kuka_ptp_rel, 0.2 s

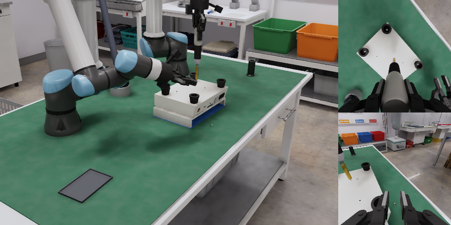R joints -11 2 147 187 30 -49, 491 -152 217, 46 79 -40, 87 -50 0, 20. L joints 33 2 87 91 90 78, 419 27 352, 1 -2 -100, 71 -70 2, 34. Camera 1165 -1284 704, -51 75 -43, 83 56 1

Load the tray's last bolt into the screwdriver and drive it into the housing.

L: PTP_REL {A1 -1.41, A2 -5.95, A3 7.28, A4 1.33, A5 -0.02, A6 -1.41}
L: GRIP(24.6)
